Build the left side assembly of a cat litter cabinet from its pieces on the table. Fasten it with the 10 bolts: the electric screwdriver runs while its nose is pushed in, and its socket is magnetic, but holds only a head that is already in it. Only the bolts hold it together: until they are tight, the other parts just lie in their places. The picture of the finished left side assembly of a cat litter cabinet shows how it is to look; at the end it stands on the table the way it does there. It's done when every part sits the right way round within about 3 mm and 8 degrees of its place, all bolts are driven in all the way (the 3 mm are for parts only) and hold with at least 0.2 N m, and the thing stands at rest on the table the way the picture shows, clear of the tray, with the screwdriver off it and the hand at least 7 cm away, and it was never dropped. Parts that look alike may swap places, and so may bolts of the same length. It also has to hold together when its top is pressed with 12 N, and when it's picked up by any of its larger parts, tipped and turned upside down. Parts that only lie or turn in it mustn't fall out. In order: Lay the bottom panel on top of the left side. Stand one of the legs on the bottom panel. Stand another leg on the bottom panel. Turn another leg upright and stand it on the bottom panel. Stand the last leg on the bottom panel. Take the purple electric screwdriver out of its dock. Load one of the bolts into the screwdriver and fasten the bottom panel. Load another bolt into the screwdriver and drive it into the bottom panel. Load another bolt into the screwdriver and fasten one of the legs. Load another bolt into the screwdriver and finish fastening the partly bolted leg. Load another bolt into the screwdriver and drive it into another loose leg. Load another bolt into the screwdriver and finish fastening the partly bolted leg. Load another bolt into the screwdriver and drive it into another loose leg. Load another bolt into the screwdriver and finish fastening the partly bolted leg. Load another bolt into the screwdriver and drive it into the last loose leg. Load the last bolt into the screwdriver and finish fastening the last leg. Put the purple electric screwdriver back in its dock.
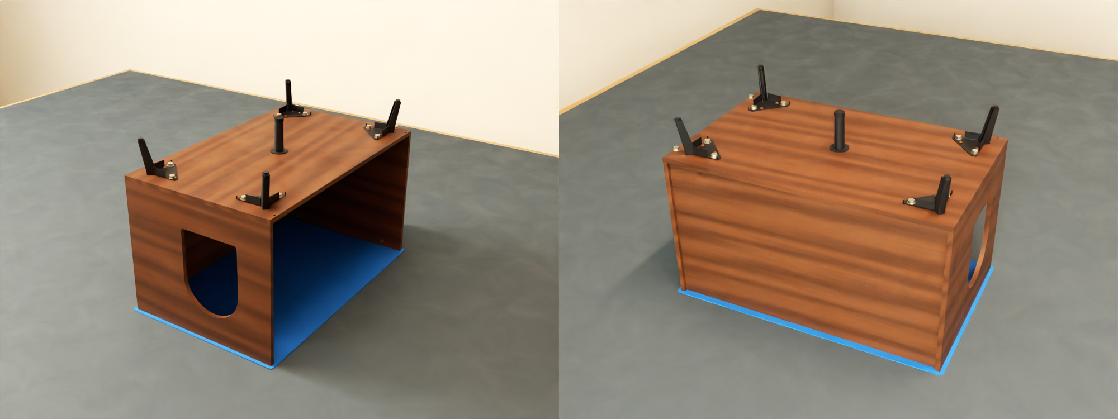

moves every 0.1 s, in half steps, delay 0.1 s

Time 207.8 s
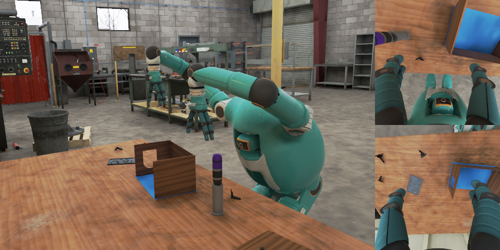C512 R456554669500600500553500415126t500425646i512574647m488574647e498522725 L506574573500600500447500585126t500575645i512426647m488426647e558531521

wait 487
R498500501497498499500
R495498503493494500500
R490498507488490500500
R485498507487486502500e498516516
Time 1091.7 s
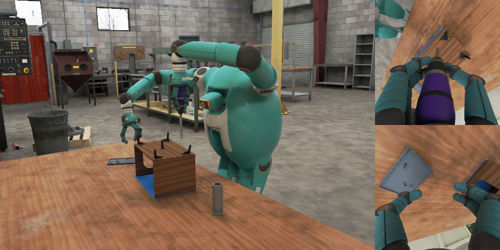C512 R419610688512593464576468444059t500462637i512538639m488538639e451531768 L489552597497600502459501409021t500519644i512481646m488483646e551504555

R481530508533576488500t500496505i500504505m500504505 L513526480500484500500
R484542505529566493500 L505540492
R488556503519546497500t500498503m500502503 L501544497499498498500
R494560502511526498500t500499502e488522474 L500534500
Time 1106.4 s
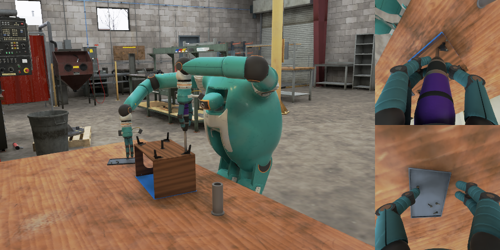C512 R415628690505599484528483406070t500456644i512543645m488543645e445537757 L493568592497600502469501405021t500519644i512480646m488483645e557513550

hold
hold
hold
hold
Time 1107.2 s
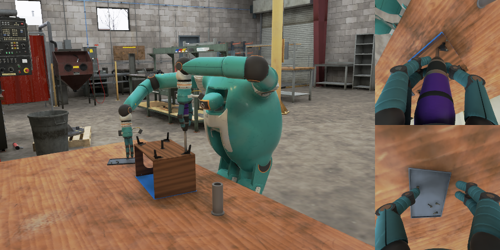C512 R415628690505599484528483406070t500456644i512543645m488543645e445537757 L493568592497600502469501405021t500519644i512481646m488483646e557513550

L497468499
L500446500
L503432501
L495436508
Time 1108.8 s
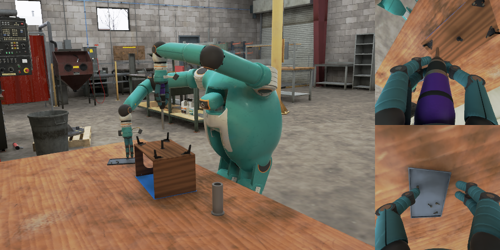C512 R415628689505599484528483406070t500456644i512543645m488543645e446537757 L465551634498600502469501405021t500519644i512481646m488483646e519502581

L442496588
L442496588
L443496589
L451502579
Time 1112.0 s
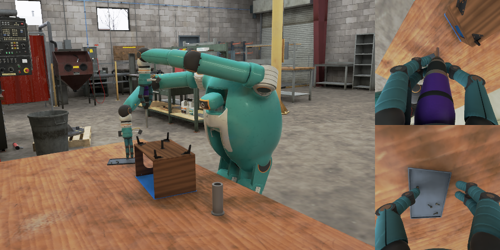C512 R415629689505599484528483406070t500456644i512543645m488543645e445538757 L444556668497600503469501405021t500519644i512481646m488483646e504506621

R501512497
R501508494
R503504491
R506504487
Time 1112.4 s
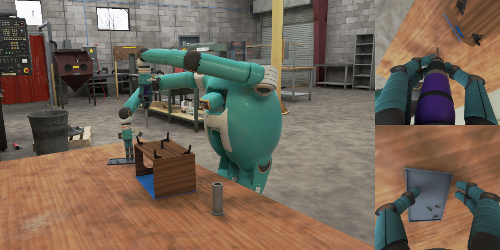C512 R414631689505598483529483406070t500456644i512543645m488543645e445540756 L444556668497600502469501405021t500519644i512481646m488483646e504506621

R506504484
R506502484
R504492488t500501500i500499499m500499499
R503474493t500501499 L500498500
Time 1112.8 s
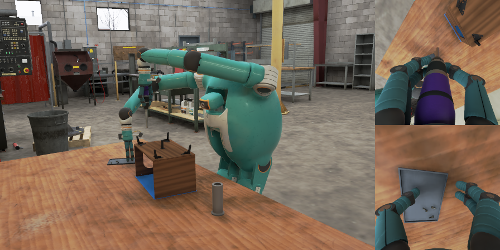C512 R415632686505599484529483406070t500456644i512543645m488543645e445540754 L444556668497600503469501405021t500519644i512481646m488483646e504506621

R499452496t500500501i500493490m500492490
R501434497t500499500i500488486m500488486
R502434499i500489488m500489488
R502448499i500490494m500490494
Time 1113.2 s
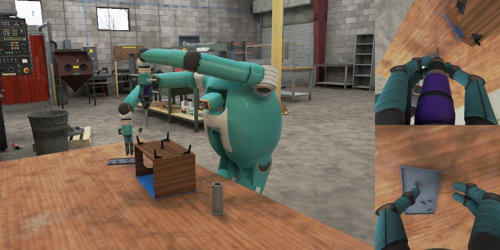C512 R416623685505598483529483406061t500456644i512535637m488534637e445536755 L444556668497600502469501405021t500519644i512481646m488483646e504506621

R500468500i500491498m500491498
R500486500i500487499m500487499
R500496500t500496501i500487499m500488499
Rt500491501i500495500m500495500
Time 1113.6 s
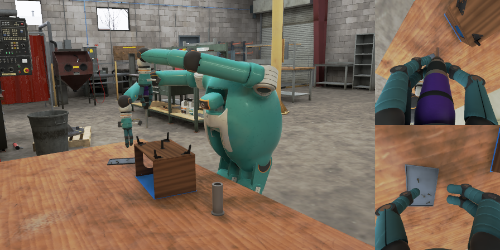C512 R416615685505598483529483406049t500456644i512522631m488522631e445532757 L444556668497600503469501405021t500519644i512481646m488483646e504506621

Rt500516489i500499499m500499499
Rt500529483i500495496m500495496
Rt500535478i500487493m500487493
Rt500522484i500487493m500487493
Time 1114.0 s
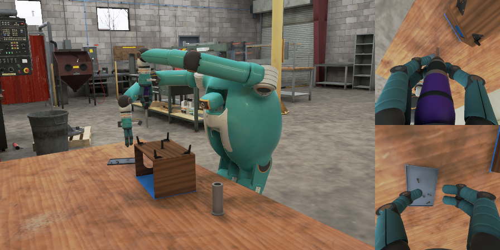C512 R416615685505598483529482406030t500468636i512516629m488516629e445532757 L444556668497600503469501405021t500519644i512481646m488483646e504506621

Rt500514491i500485495m500485495
Rt500506498m500490498
Rt500505501i500494500m500494500
Ri500499501m500499501
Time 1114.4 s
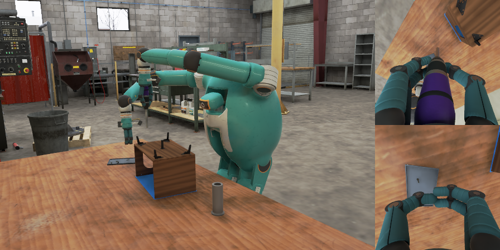C512 R416615685505598483529483406000t500491621i512500623m488500623e445532757 L444556668497600503469501405021t500519644i512481646m488483646e504506621

Rt500496507i500512507m500512507
Ri500512506
hold
hold
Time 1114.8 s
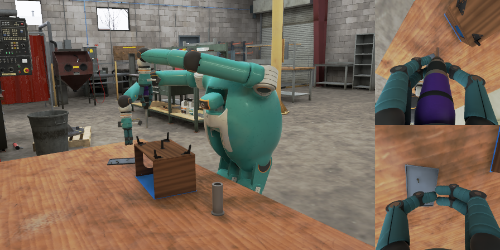C512 R416615685505598483529483406001t500489627i512507629m488507629e445532757 L444556668497600503469501405021t500519644i512481646m488483646e504506621

hold
hold
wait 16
R501500502501490502500
R499500503501476504500
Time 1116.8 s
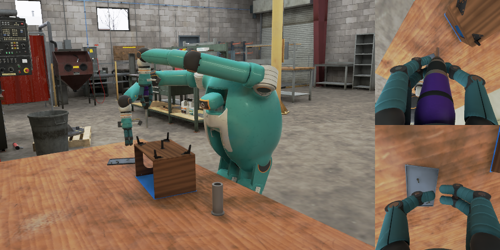C512 R416615685505598483529483406007t500487629i512511630m488511631e445532757 L444556668497600503469501405021t500519644i512481646m488483646e504506621

R498500504498456508500
R498502504499436513500
R496502505500422514500
R496502505501418516500e499494498
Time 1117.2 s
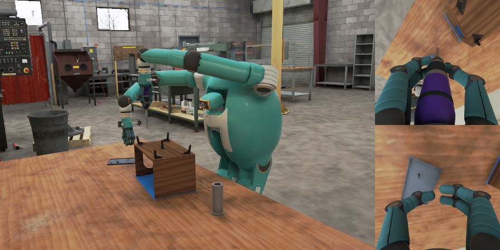C512 R415615686504599484558485420007t500487629i512511630m488511631e446532757 L444556668497600503469501405021t500519644i512481646m488483646e504506621

R497502507499414517500
R497502507501412516500
R497504507502414513500
R499502506502414513500
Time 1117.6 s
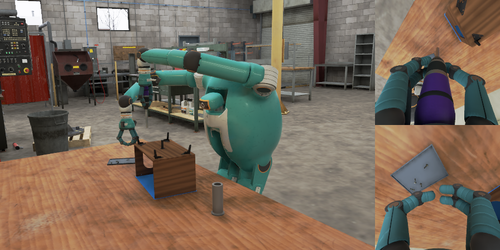C512 R414615687502599486595494469007t500487629i512511630m488511631e446532757 L444556668497600503469501405021t500519644i512481646m488483646e504506621

R497502507503414515500
R496502505503414515500
R498502504503412512500
R497502507503412512500e500494500
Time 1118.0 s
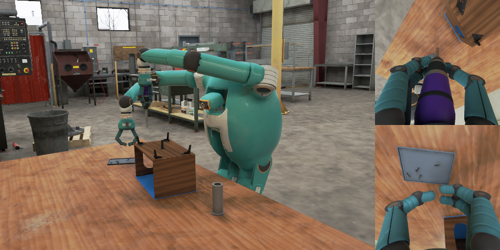C512 R414616688499599488595504532007t500487629i512511630m488511631e446532758 L444556668497600503469501405021t500519644i512481646m488483646e504506621

R497502507503414512500
R497502507503414512500
R497504507506414513500
R497502507506414513500
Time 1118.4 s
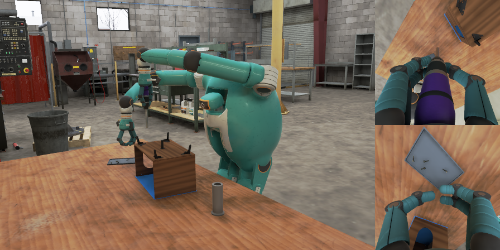C512 R413617689498599490555510583007t500487629i512511630m488511631e446532758 L444556668497600503469501405021t500519644i512481646m488483646e504506621

R497502507507414510500
R497502507507412510500
R498504504507412510500
R499504506508414509500e499494496
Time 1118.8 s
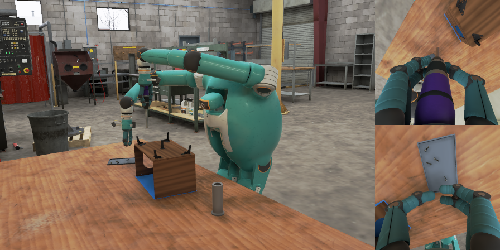C512 R412617691495600492494508599007t500487629i512511630m488511631e446532758 L444556668497600503469501405021t500519644i512481646m488483646e504506621

R499504506508414509500
R496502505508414509500
R498506508510412508500
R497502507510412508500
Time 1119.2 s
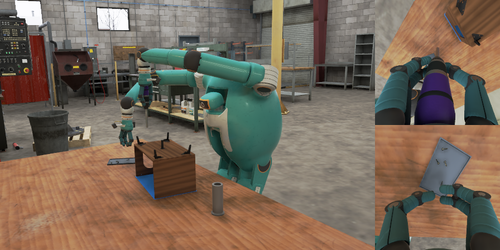C512 R412618692493600494435500576007t500487629i512511630m488511631e446531758 L444556668497600503469501405021t500519644i512481646m488483646e504506621

R497502507510414508500
R497502507512414507500
R498500504508438505500
hold
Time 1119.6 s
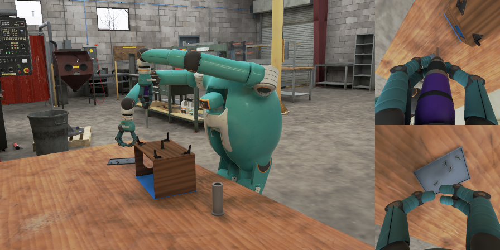C512 R411619694490599497403491521007t500487629i512511630m488511631e446531758 L444556668497600503469501405021t500519644i512481646m488483646e504506621

R500500500500494500500
hold
hold
hold
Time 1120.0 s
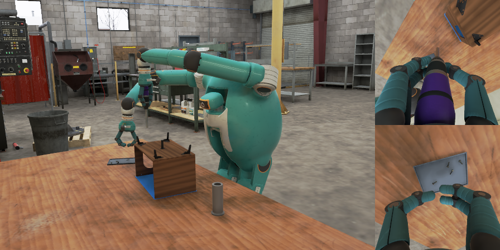C512 R411619694490599496401491509007t500487629i512511630m488511631e446531758 L444556668497600503469501405021t500519644i512481646m488483646e504506621

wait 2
R500500500501492502500
R499502503507462503500e498492497
R498502504510430505500
R498504504512416504500
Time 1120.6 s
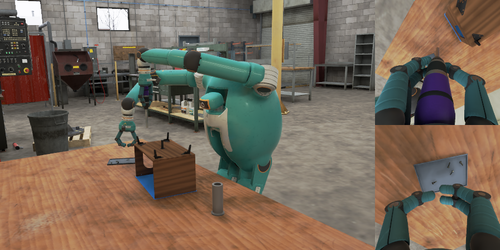C512 R411619694489599497401489497007t500487629i512511630m488511631e446531758 L444556668497600503469501405021t500519644i512481646m488483646e504506621

R497506507512414504500
R497514507512418504500
R497526507512426504500
R499546503509448503500
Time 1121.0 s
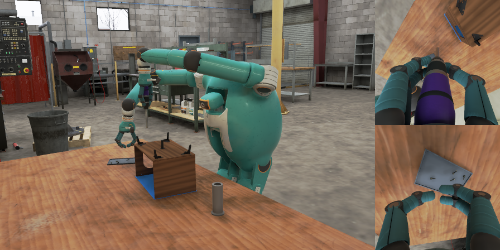C512 R410620695487599499421489439007t500487629i512511630m488511631e446531757 L444556668497600503469501405021t500519644i512481646m488483646e504506621

R500558500506470501500
R501554502503486501500
R500540500
R498522501
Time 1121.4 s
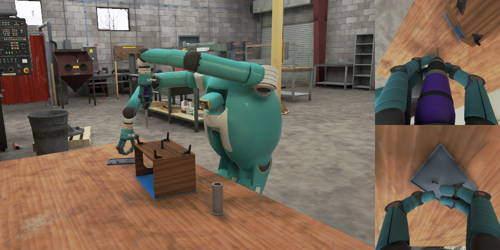C512 R410631696487599500441492420007t500487629i512511630m488511631e445536755 L443556668497600503469501405021t500519644i512481646m488483646e504506621

hold
hold
hold
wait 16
R500504500
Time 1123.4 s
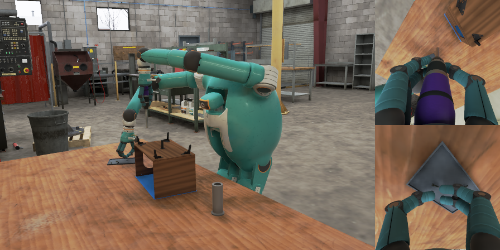C512 R410634696486599500441492420007t500487629i512511630m488511631e445538754 L444556668497600503469501405021t500519644i512481646m488483646e504506621

R500512500499498498500
R498518501499496498500
R498516501
R500514500
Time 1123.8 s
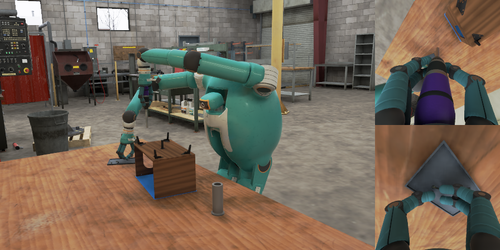C512 R409637696487599499442492419007t500487629i512511630m488511631e445539754 L444556668497600503469501405021t500519644i512481646m488483646e504506621

R502514499
R503512501
Re498496497
Rt500500501
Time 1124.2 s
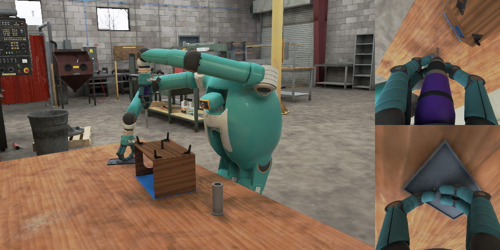C512 R410638696487599499442491419006t500488628i512511630m488511631e445541753 L444556668497600503469501405021t500519644i512481646m488483646e504506621

hold
Rt500499502
hold
Ri500501501
R500506500
Rt500498502
Rt500499501
Rt500501500i500499500m500498499
Rt500503499i500497499m500497498
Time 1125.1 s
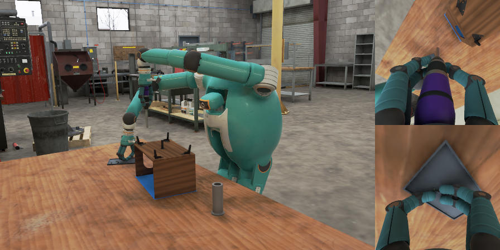C512 R410638696487599499442492419006t500488629i512511630m488511631e444540753 L444556668497600503469501405021t500519644i512481646m488483646e504506621

Rt500504498m500496498
Ri500497499
Rt500502500
R501502502t500502500i500498500m500498500
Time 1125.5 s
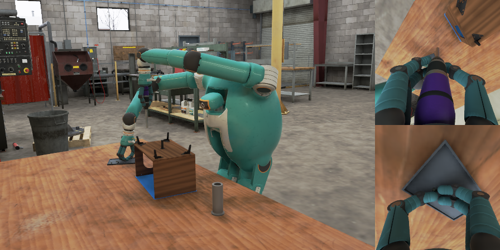C512 R410639696487599499442492419000t500492627i512508628m488507629e444540753 L444556668497600503469501405021t500519644i512481646m488483646e504506621

R501494502
R501500502t500502500m500498500
Ri500498501m500498500
R500502500i500498500
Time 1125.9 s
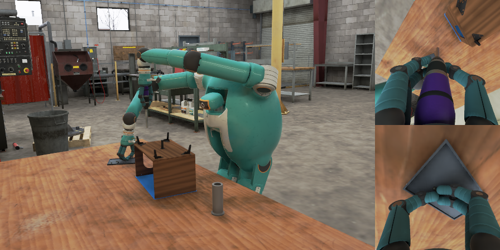C512 R410639696487599499442492419000t500494627i512507628m488506629e444540753 L444556668497600502469501405021t500519644i512481646m488483646e504506621

R500496500t500502500m500498500
R500492500t500500501i500500501m500499500
R500486500i500500501
R500484500
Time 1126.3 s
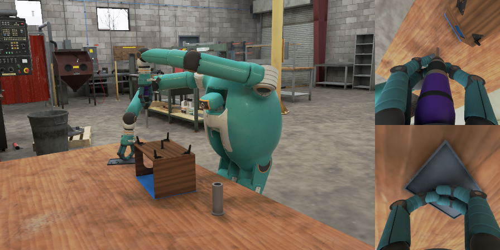C512 R410638696487599499442492419000t500494628i512506629m488505629e444539753 L444556668497600503469501405021t500519644i512481646m488483646e504506621

R500480500t500501500i500499500m500499500
R500480500t500502499i500498499m500498499
Rt500503499
R500498500t500501500i500499500m500499500
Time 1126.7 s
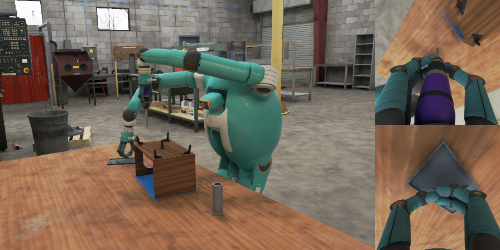C512 R410634696487599499442492419000t500495628i512505629m488505629e444537754 L444556668497600503469501405021t500519644i512481646m488483646e504506621

Rm500499500
hold
Rm500498499
Rt500501499
hold
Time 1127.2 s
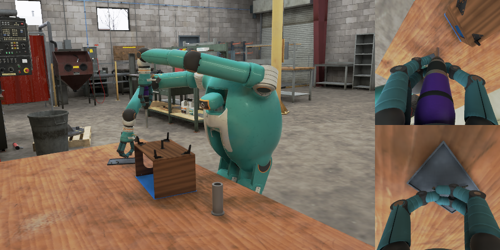C512 R410634696487599499442492419000t500495628i512505630m488504630e444537754 L444556668497600503469501405021t500519644i512481646m488483646e504506621

R500500500
R500488500
R502472499
R505452497494504499500
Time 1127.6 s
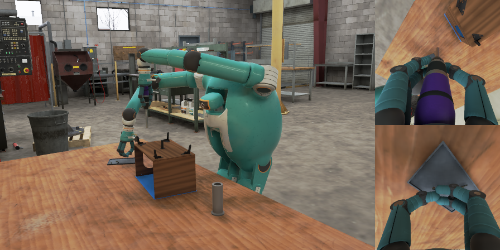C512 R410632696487599499442492419000t500495628i512505630m488504630e445537754 L443556668497600503469501405021t500519644i512481646m488483646e504506621

R509436496490510495500
R518430488475520487500
R529436479461534480500
R539450472450544471500
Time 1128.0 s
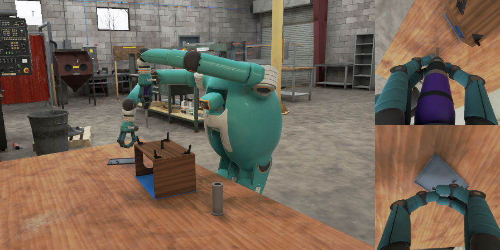C512 R413619693492599487433485428000t500495628i512505630m488504630e447530760 L444556668497600503469501405021t500519644i512481646m488483646e504506621

R545462471447546463500
R547470470447546456500i500499500
R545472466448544450500
R545472466450542444500
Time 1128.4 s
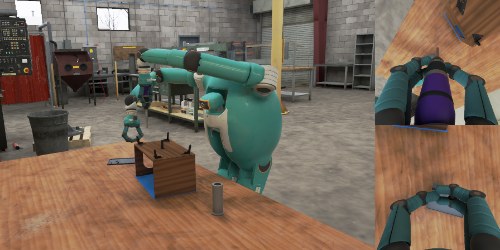C512 R423610686508587452409487461000t500495628i512505630m488504630e453528771 L444556668497600503469502405021t500519644i512481646m488483646e504506621

R544472469452538441500
R546472468455534438500t500502499i500499499m500498499
R546472465459528433500t500503499i500498499e520568520
R545474463460522428500m500497499e524596518
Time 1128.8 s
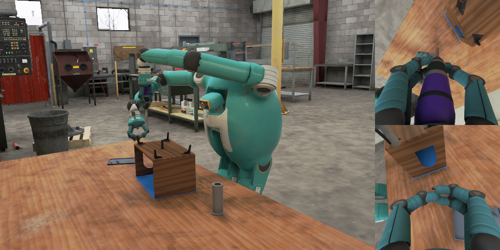C512 R433603678523558422403520486000t500495628i512504629m488504630e458533777 L444556668497600503469501405021t500519644i512481646m488483646e504506621

R546478465460518428500e532612513
R545482466463512429500t500503498i500497499
R540476467467506431500m500497498
R535484473476502444500
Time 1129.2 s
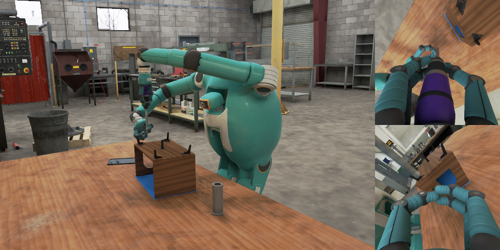C512 R442597671534519408424564485000t500496628i512504630m488504630e463554780 L443556668497600502469501405021t500519644i512481646m488483646e505506621

R524486482482500462500
R513492491490498478500
hold
R502500499499500498500
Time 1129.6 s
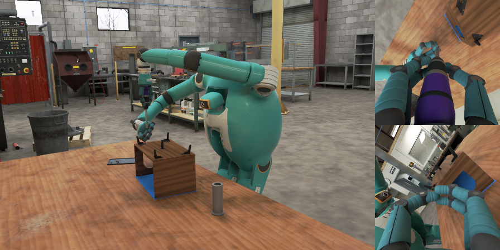C512 R447594667537500407443579477000t500496628i512504630m488504630e465563777 L444556668497600503469501405021t500519644i512481646m488483646e504506621

hold
hold
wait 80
L502500499
L506504498
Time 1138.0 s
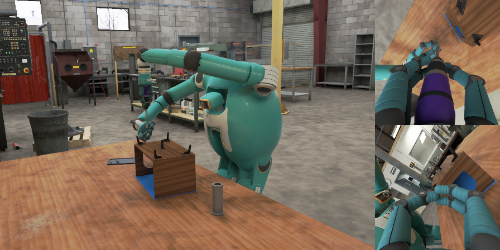C512 R447594667537500407443579477000t500496628i512504630m488504630e465564777 L444556668497600503469501405021t500519644i512481646m488483646e504506621

L511508498
L509508496
R500498500 L506506498
L502504499
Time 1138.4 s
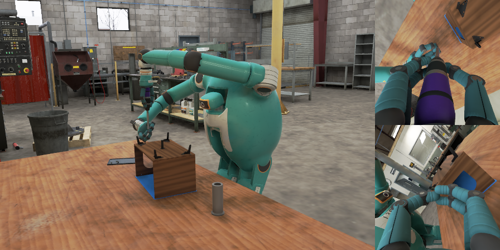C512 R447594667537500407443579477000t500496628i512504630m488504630e465564777 L445558667497600503469501405021t500519644i512481646m488483646e505507619

hold
hold
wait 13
L498500501
L499500503
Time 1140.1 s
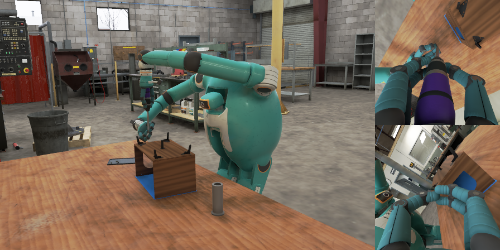C512 R447594667537500407443579477000t500496628i512504630m488504630e465564777 L445559667497600503469501405021t500519644i512481646m488483646e505507618

L499502503
L500502500500502500500
L500500500500518500500
L500500500500540500500
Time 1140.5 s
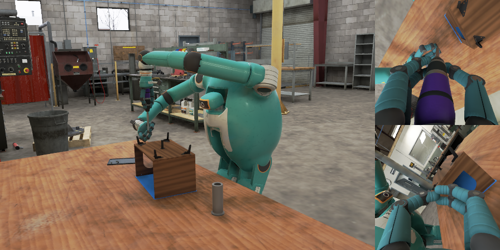C512 R447594667537500407443579477000t500496628i512504630m488504630e465564777 L445559668497600503467501406021t500519644i512481646m488483646e504507619

L501500502500552500500
R500500500 L501500502500554500500
L500498500500554500500
L500498500500554500500
